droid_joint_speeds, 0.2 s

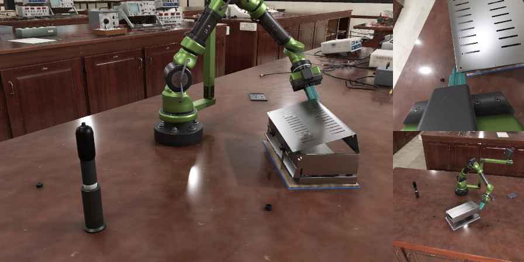R joints -50 27 4 105 -74 67 126, 377 258 131, 59 -34 -74, -73 -62 -29, 0. Camera 789 -906 479, -58 74 -35, 79 62 0

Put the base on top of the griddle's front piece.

[0.04, -0.02, -0.02, 0.03, 0.00, -0.05, -0.01, 1.00]
